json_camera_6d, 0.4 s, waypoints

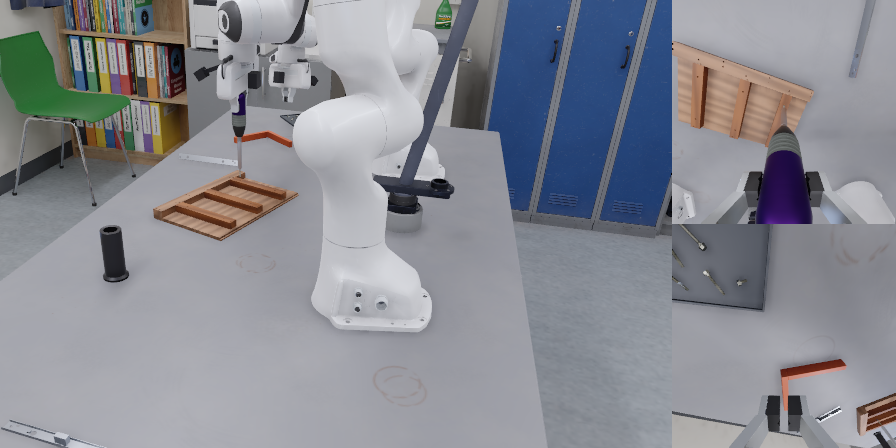R -158 -413 2017, -9 98 19, 60 21 -77, 6. L -238 -293 1503, -4 90 44, 19 -42 89, 35. Camera 632, 5 -90 -44
{"right": {"position": [-0.158, -0.413, 2.017], "rotation": [0.791, -0.041, 0.611, 0.605, 0.207, -0.769], "gripper": 0.006}, "left": {"position": [-0.238, -0.293, 1.503], "rotation": [-0.981, -0.121, 0.154, 0.191, -0.420, 0.887], "gripper": 0.035}}

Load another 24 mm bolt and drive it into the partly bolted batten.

{"right": {"position": [-0.138, -0.398, 2.117], "rotation": [0.474, -0.356, 0.805, 0.879, 0.245, -0.409], "gripper": 0.008}, "left": {"position": [-0.238, -0.294, 1.502], "rotation": [-0.981, -0.120, 0.154, 0.191, -0.422, 0.886], "gripper": 0.000}}
